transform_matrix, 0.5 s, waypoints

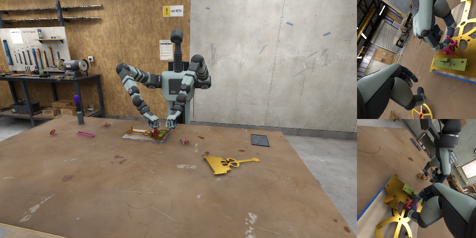R 530 -133 52, 4 5 -100, 45 89 7, 0, tips 15 30 90, 16 45 92, 5 37 56, -8 35 50. L 585 -21 70, 21 6 -98, -79 59 -13, 8, tips 15 -25 91, 15 -54 92, 5 -36 62, -8 -34 55. Base. Camera 1648 56 526, -94 -3 -34, -3 100 0
right matrix: -0.894 0.446 0.038 0.530 0.448 0.892 0.054 -0.133 -0.010 0.065 -0.998 0.052; gripper: 0.000; thumb: 0.015 0.030 0.090; index: 0.016 0.045 0.092; middle: 0.005 0.037 0.056; ring: -0.008 0.035 0.050
left matrix: -0.571 -0.794 0.206 0.585 -0.802 0.593 0.062 -0.021 -0.172 -0.130 -0.977 0.070; gripper: 0.008; thumb: 0.015 -0.025 0.091; index: 0.015 -0.054 0.092; middle: 0.005 -0.036 0.062; ring: -0.008 -0.034 0.055
base: 0.000 0.000 0.000

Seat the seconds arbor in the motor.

right matrix: -0.894 0.446 0.038 0.531 0.448 0.892 0.054 -0.134 -0.010 0.065 -0.998 0.050; thumb: 0.015 0.032 0.089; index: 0.016 0.043 0.090; middle: 0.005 0.037 0.057
left thumb: 0.014 -0.024 0.091; ring: -0.008 -0.034 0.056
